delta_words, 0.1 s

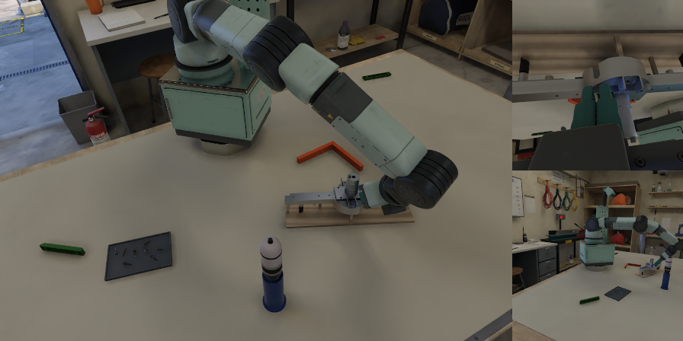R 212 585 525, -15 80 58, -97 0 -25, 6. Camera 670, -5 68 73, 100 7 0

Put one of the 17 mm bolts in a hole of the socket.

R right 1 down 2 away 1 close 6
